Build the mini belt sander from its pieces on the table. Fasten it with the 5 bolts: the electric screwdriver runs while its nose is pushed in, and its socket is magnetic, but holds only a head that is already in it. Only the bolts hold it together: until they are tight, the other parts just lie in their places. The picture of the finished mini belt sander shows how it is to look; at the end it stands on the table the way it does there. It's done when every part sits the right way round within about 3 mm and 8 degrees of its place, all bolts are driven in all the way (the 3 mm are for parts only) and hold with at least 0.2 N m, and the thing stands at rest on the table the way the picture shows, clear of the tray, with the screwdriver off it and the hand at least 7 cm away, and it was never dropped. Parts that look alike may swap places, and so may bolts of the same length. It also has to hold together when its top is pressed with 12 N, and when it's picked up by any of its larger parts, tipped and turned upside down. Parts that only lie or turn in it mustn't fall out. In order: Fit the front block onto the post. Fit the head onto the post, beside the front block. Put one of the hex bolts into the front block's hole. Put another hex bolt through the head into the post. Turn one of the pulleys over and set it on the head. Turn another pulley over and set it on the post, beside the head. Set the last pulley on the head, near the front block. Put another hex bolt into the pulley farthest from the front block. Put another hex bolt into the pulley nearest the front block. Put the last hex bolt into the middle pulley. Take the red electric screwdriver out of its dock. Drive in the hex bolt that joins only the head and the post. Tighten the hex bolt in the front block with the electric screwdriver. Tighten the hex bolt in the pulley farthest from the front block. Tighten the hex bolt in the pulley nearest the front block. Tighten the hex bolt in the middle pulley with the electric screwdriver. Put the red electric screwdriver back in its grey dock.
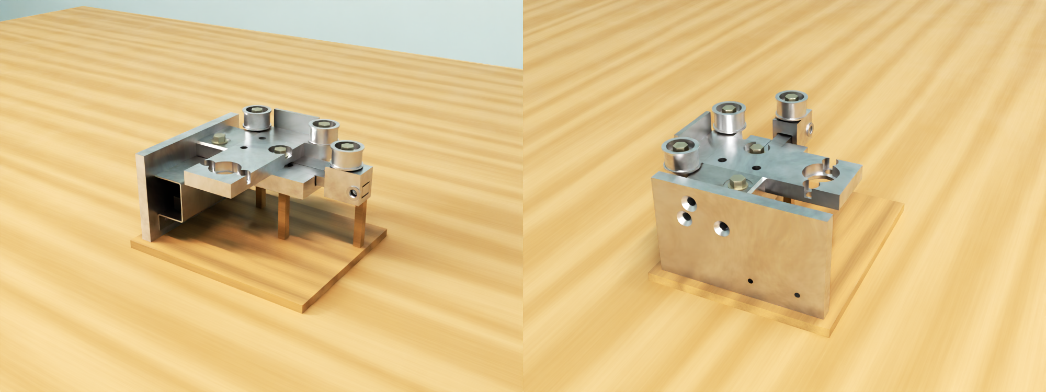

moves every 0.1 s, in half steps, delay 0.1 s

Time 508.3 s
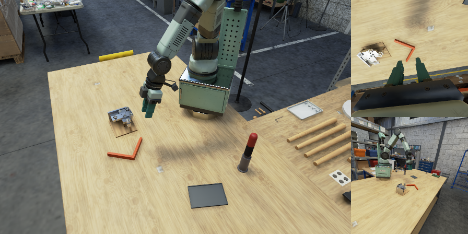C541 R474652424476596487546499411034e535535462

R590486433505468493500
R593486441505470493503
R596488446505470493500
R601490452505470493504e539502503
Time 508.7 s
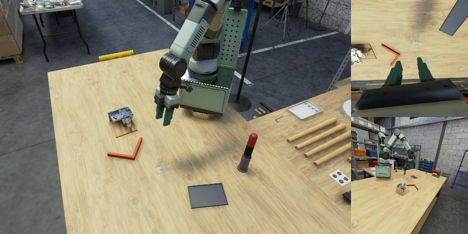C541 R493649410484598486565500424041e543535462

R603492460505470495500
R605492463505470495504
R606492469505470495500
R607492473505472495503
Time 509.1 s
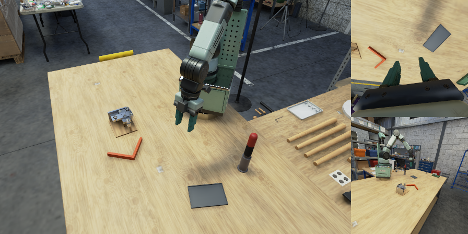C541 R514647401491599487580500440049e550536463

R610494477507470495500
R610496481507470495500
R609498487508472497500
R609500495508472497500e539510503
